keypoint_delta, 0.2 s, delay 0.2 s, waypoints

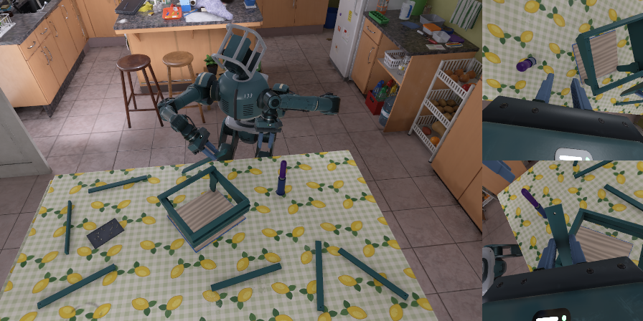R -132 937 1007, 65 75 -12, -27 8 -96, 25. L 90 925 1054, -12 96 -25, -98 -16 -13, 34. Base. Camera 1283, -1 70 72, 100 2 0

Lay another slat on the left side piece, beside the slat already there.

R514527504421547493451535539 L536503482525510506522501523 B500500500
